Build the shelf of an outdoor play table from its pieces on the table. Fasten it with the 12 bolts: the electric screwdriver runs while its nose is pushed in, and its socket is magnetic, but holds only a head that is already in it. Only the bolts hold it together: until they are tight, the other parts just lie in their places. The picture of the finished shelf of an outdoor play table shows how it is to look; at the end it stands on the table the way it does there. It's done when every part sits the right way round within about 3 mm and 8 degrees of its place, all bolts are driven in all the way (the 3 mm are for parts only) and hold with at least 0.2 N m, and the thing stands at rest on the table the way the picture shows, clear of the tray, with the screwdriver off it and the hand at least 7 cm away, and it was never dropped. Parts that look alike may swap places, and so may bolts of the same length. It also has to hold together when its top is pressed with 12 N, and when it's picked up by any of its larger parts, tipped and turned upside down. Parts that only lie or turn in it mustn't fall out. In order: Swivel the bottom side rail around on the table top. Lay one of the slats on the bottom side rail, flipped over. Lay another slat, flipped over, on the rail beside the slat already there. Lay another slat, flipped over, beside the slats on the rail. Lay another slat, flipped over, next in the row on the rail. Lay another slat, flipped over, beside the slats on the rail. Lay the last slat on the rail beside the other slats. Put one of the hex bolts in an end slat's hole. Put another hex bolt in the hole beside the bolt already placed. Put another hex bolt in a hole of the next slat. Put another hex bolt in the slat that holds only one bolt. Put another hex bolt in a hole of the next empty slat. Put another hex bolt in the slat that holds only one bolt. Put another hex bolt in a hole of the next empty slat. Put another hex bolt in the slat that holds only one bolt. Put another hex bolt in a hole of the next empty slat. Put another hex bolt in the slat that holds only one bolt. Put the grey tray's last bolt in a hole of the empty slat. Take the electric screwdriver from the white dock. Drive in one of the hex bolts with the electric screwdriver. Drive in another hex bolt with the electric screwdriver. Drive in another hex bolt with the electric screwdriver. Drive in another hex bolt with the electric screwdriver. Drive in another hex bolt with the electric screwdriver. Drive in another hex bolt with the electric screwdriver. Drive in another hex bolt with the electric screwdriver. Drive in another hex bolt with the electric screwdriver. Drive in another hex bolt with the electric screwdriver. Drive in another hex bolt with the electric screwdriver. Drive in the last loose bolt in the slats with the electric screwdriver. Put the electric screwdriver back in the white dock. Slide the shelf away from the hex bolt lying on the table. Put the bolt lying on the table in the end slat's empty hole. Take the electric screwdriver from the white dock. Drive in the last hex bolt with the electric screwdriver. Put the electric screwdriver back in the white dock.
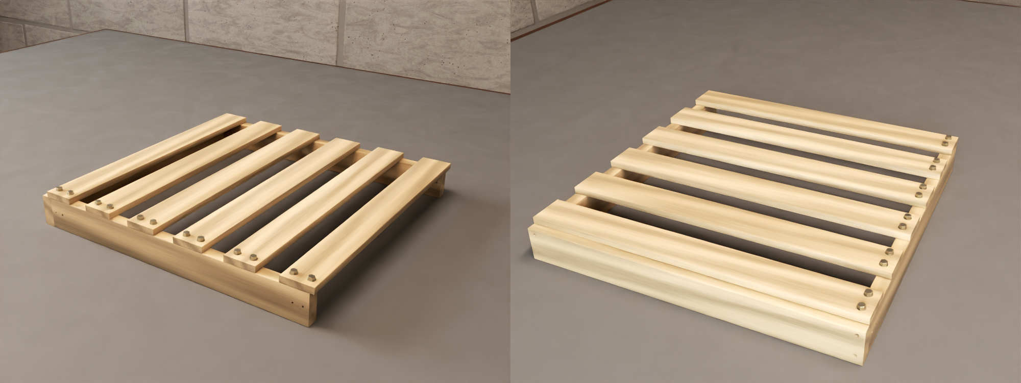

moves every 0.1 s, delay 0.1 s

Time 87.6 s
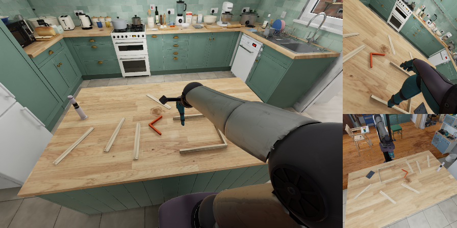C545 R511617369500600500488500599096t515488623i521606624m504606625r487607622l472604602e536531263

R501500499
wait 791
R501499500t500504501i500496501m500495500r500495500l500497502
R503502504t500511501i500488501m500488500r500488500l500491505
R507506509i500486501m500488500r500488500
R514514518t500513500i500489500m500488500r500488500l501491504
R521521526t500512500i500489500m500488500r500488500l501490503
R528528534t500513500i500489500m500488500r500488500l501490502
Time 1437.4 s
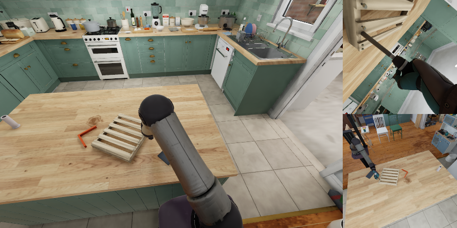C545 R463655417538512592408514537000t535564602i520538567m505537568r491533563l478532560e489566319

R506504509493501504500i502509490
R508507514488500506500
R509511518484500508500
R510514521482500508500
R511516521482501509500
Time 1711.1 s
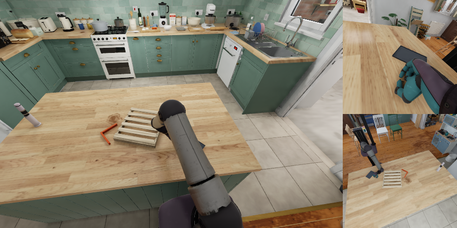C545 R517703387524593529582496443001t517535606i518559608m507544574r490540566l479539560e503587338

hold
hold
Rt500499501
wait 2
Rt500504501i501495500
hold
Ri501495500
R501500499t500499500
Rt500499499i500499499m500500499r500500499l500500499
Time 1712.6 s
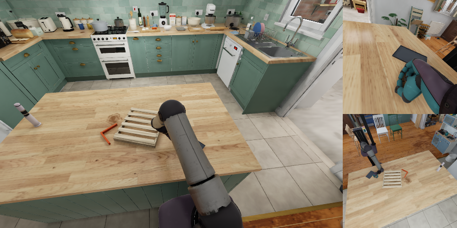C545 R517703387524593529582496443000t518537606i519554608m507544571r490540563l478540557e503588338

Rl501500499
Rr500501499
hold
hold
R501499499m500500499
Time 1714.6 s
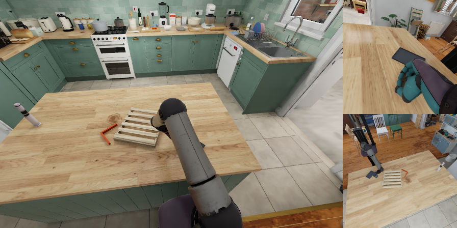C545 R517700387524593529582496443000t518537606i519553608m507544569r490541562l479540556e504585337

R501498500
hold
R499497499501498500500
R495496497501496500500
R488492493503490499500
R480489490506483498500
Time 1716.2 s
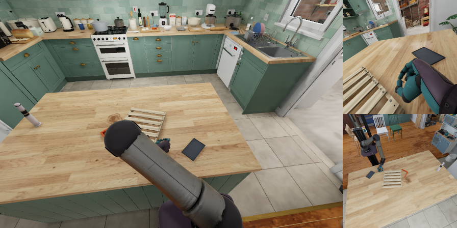C545 R483686375477552582596497529000t518537606i519553608m507544569r490541562l479540556e465579298

R476495485526477511500
R479497487523479512500
R483499489519482511500
R488501491514486509500
R493501494509491506500
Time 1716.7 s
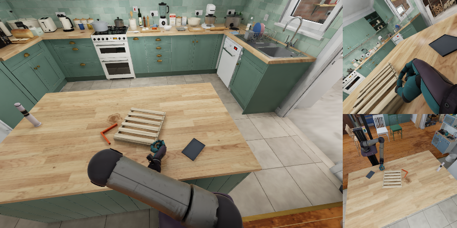C545 R473684369446518582583498555000t518537606i519553608m507544569r490541562l479540556e454597289

R497500497506496504500
R499500499
hold
hold
hold
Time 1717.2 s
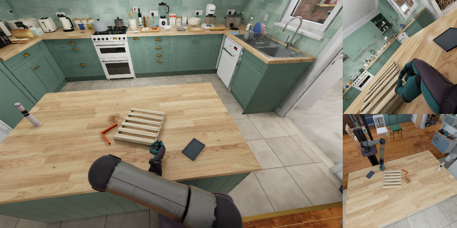C545 R471684369443512581581498558000t518537606i519553608m507544569r490541562l479540556e453601289

hold
hold
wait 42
R501500501
R501501503
R501503506
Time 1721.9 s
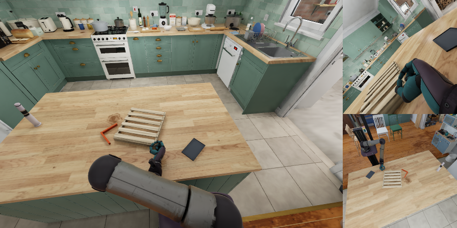C545 R471684369443512581581498558000t518537606i519553608m507544569r490541562l479540556e453601289

R501504508500499500500
R501505509
R500505509
R500504507
R500503505
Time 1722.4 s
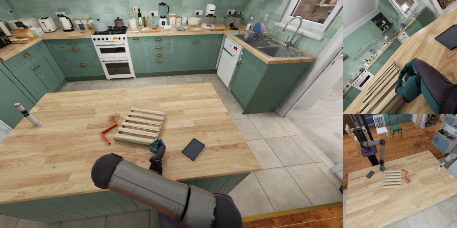C545 R471686372442512580581498559000t518537606i519553608m507544569r490541562l479540556e454603291

hold
hold
R501499499
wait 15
R500500500
R499500500
R499500501
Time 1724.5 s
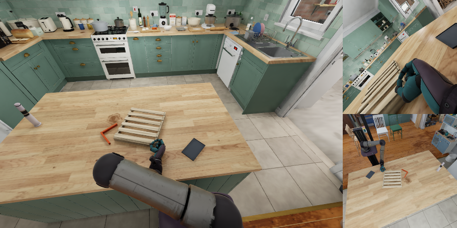C545 R471687374442512580581498559000t518537606i519553608m507544569r490541562l479540556e454604292

R499500501
R499501501
R499501500
hold
hold
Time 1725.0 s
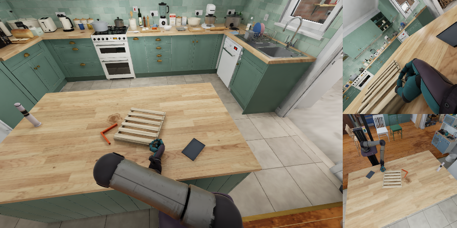C545 R470688374442512580581498559000t518537606i519553608m507544569r490541562l479540556e454605293

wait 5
R501500500
R501501501
hold
R501501500
R501501499
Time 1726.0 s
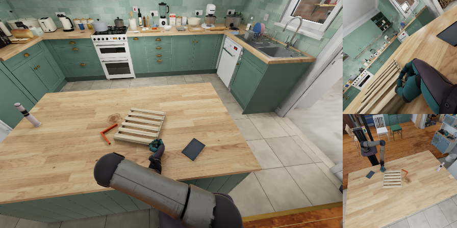C545 R470688375442512580581498559000t518537606i519553608m507544569r490541562l479540556e454605293

R502501498
hold
R502500498
R502500498
R502500498
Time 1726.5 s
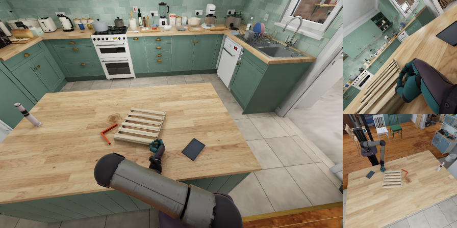C545 R470689374442512580581498559000t518537606i519553608m507544569r490541562l479540556e454606293

R502500498
hold
R501500499
Rt500501500i500499500
Rt500498500i500502500
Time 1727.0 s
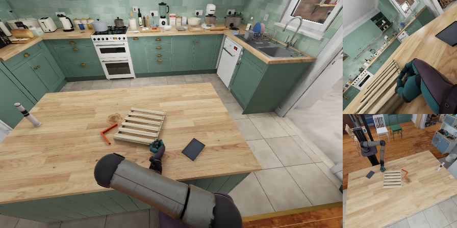C545 R470689374442512580581498559000t518537606i519553608m507544569r490541562l479540556e454606293

Rt500496501i499504500
Rt500496500
Rt500499500i499504500m500500502r500500502l500500501
Ri500503500l500500502
Rm500500502r500500502
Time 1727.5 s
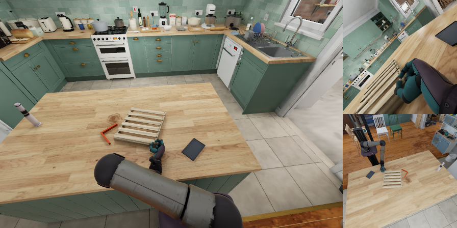C545 R470689374442512580581498559001t518535606i518558608m507544571r490541563l479540557e454606293

Ri500501500m500500502r500500502l500500502
Rm500500502
Rr500499501l500499501
Rm499500502r500499501
hold
Rm500500501
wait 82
R501497499
R501494499
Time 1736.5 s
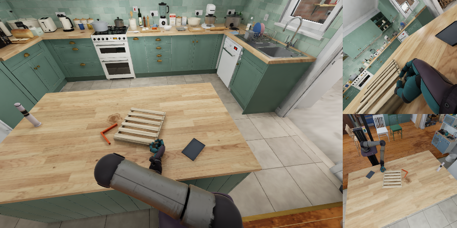C545 R470689374442512580581498559002t518535606i518559608m507544574r490540566l478539559e454606293

R501488500
R500482500
R499473503
R497464507e506465492
R496454512
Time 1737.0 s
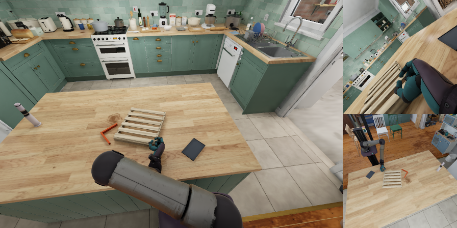C545 R470680375442512580581498559002t518535606i518559608m507544574r490540566l478539559e455597292

R494448516
R494443518
R494442520e521449491
R494443519500500499500
R493446517499499497500
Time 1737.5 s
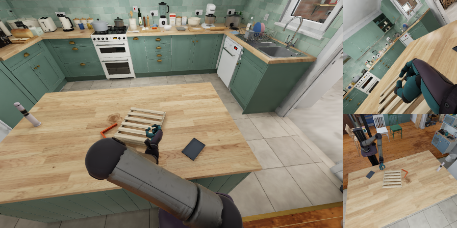C545 R467659383442512581581498558002t518535606i518559608m507544574r490540566l478539559e461579289

R494455516496496492500
R494464517493492487500
R495475518490488481500e525468496
R495483518488484476500
R494489517486482472500
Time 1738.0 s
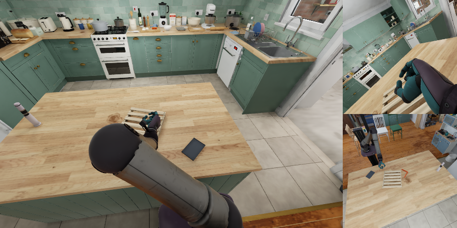C545 R463643391438534570571488569002t518535606i518559608m507544574r490540566l478539559e475559286

R494491517485482471500
R494492517485482470500
R493492517485482470500
R493492517485482470500
R493492518485482471500
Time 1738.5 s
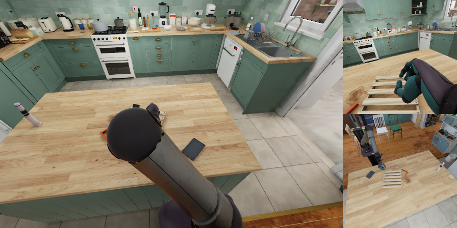C545 R459640398447575540540480590002t518535606i518559608m507544574r490540566l478539559e486549288

R493493518485482471500
R492493518485482471500
R492493517486482470500
R491493517486482470500
R491495516489483470500
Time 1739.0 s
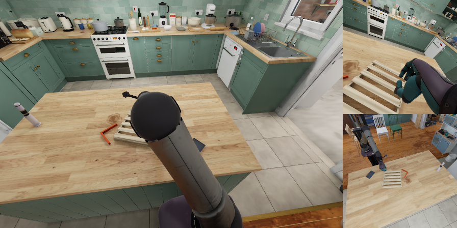C545 R459639404477596513510489599002t518535606i518559608m507544574r490540566l478539559e495548295

R490496515493483471500
R490497513500483471500
R490497512507483471500
R490497511512483471500
R490497511515482471500
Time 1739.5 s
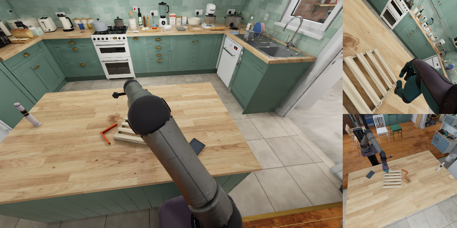C545 R456638410520598509480495598002t518535606i518559608m507544574r490540566l478539559e490556303

R490498511517482471500
R491499511517482471500
R491499510517482472500
R492499511517482472500
R492500511517482471500
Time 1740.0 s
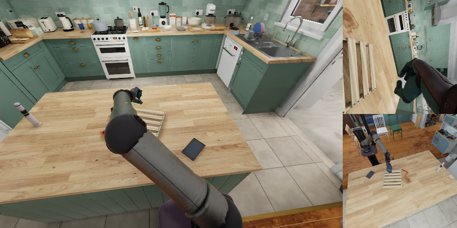C545 R452636418554571545447487584002t518535606i518559608m507544574r490540566l478539559e473568296

R493501511517482471500
R494502511516482471500
R494501511516482472500
R495501511516482473500
R496501510515484475500
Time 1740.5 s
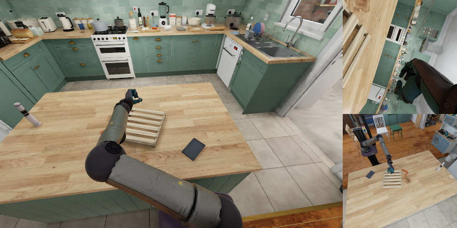C545 R449636424560530574423498563002t518535606i518559608m507544574r490540566l478539559e457591287

R497500508512487480500
R498499505508491486500
R499498502505495492500
hold
hold
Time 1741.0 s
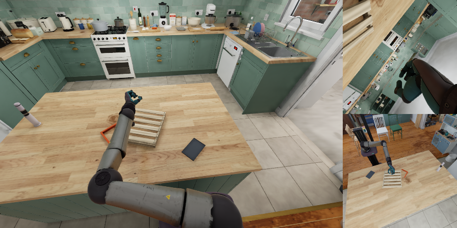C545 R448635427553508584415508553002t518535606i518559608m507544574r490540566l478539559e452614282

hold
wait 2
Rt500500501i500501501
Rt500495506i499507508m499500506r500500502
Rt500481516i497522517m498506526r500498516l501498509
Rt501465517i499536515m497531545r498517545l500504531
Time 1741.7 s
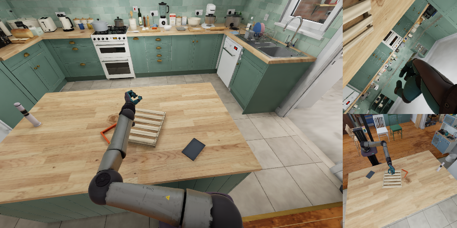C545 R448635427553508584415508553004t518534608i518561611m506543576r490540566l478539559e452615282

Rt498462510i503534507m496554542r497546553l496531547
Rt498474502i505521500m499553523r497564536l491562534
Rt497486498i504509499m502531506r499551510l492556512
Ri502505499m502514500r501521499l498530496
Rm501506499r501509498l501512494
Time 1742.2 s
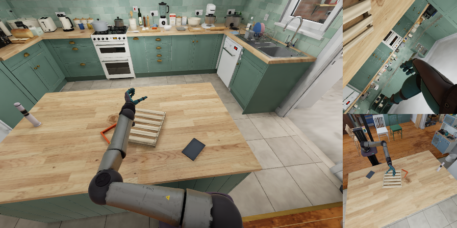C545 R448635427553508584416508553096t516490624i520603625m503600626r487598624l471592608e452615282

Rr500504499
Rl500507497 B500502500
Rl499504498 B500505500
B500510500
Rl500501499 B500515500
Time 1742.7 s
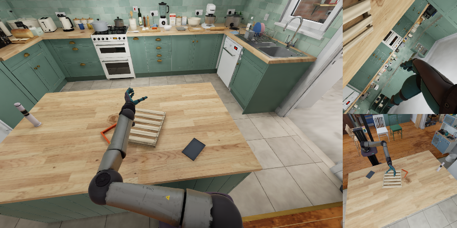C545 R447635427553508584415508553096t515488623i521606624m504606625r487607621l472603603e451615282

B500520500
B500524500
B500528500
B500533500
B500537500
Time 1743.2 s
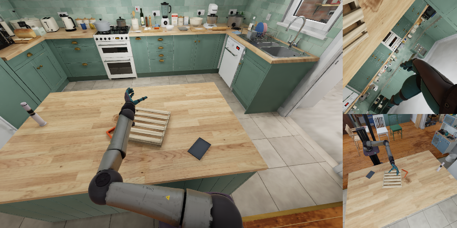C545 R442637428554508584416508553096t515488623i521606624m504606625r487607621l472604602e444617283

B500541500
B500545500
B500549500
B500552500
B500555500
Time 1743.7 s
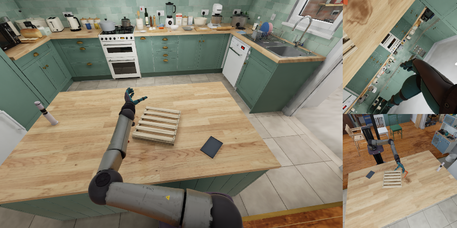C545 R442631433554508584416508554096t515488623i521606624m504606625r487607621l472604602e442611287

B500558500
B499561500
B499563500
B500565500
B501566500
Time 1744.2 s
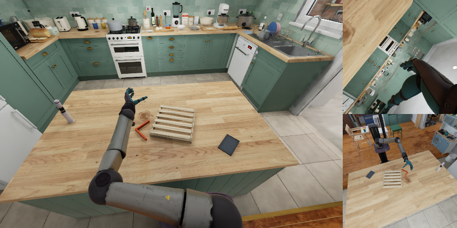C545 R440635429555508583416508554096t515488623i521606624m504606625r487607621l472604602e438615284

B500568500
B500569500
B500570500
B500571500
B500571500
